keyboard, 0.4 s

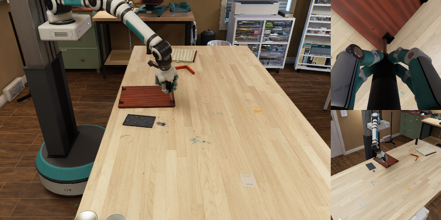R 17 612 1250, 13 90 41, 99 -10 -9, 26, tips 0 -20 145, 17 -4 146, 10 17 146, -15 18 146, -21 -9 146. Base. Camera 1505, 0 52 86, 100 0 0

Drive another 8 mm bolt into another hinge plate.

> a1 r8 s2 x15 middle 1 0 0 ring 1 1 0 little 0 2 0
